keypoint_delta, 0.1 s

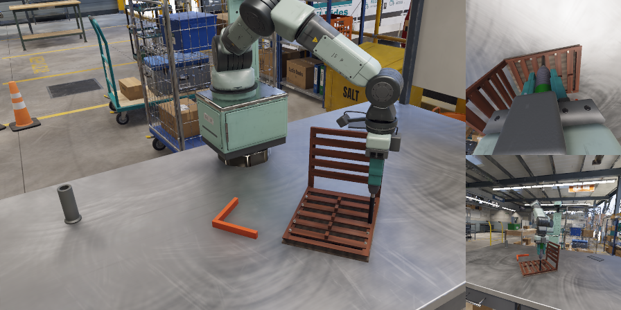R 319 494 843, 1 100 0, -40 0 -92, 29. Camera 656, -3 44 90, 100 6 0

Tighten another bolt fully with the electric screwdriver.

R501501500486500473510500527
